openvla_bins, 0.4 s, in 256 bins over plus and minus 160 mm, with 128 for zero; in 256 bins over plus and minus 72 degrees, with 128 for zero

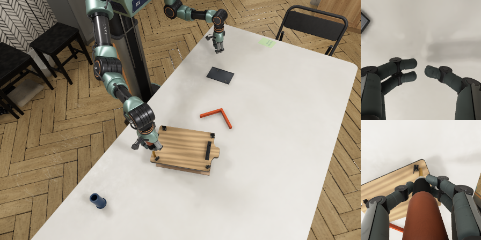R -122 110 1002, 4 53 85, -85 -42 30, 18, tips 0 -19 145, 12 16 146, -12 18 146. L 237 -455 1545, 5 55 83, -31 -79 54, 11, tips 0 14 130, 12 -14 131, -12 -14 131. Base. Camera 1088, -5 -56 -83

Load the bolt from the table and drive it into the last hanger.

128 128 127 128 128 128 7 128 128 128 128 128 128 128 128 128 128 128 128 128 128 128 22 128 128 128 128 128 128 128 128 128 128 128 128
